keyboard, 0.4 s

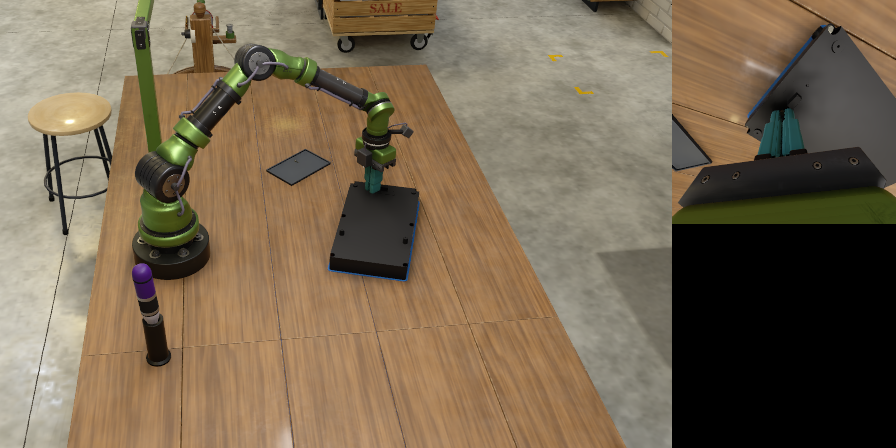R 122 1086 1572, 0 100 0, 66 0 -75, 6. Camera 1902, 2 61 79, 100 -3 0

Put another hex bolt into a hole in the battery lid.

> a1 f1 w1 x6
